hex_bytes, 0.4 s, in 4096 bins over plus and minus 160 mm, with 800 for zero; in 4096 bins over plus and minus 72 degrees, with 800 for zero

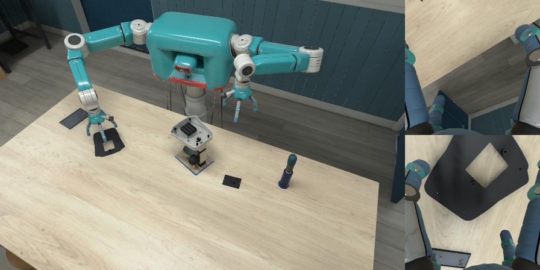R -524 984 942, 0 100 0, -91 0 -41, 121, tips 0 -67 123, 92 0 112, 0 67 124, -94 0 110. L 152 783 874, 1 100 1, -96 0 27, 121, tips 0 67 123, 94 0 110, 0 -67 123, -96 0 108. Base. Camera 1079, -1 74 67, 100 1 0

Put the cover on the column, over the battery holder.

80580084D80080080045180083D8048008008008007718028008008009FFB0B84C7FC8085B647A8007C38048008008008008A2804800800800800800800
